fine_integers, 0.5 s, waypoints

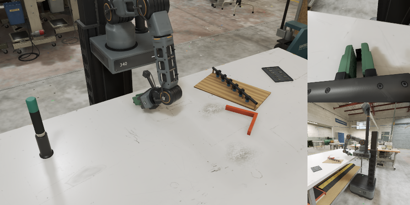R 340 -61 26, -80 -36 -47, -42 91 0, 13. Base. Camera 1289 -524 732, -72 41 -57, 50 87 -1
33984,-6105,2590,4425,-20240,2597,1311,0,0,0

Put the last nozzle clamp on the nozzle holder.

33982,-6045,3607,4422,-20231,2595,0,1,1,1
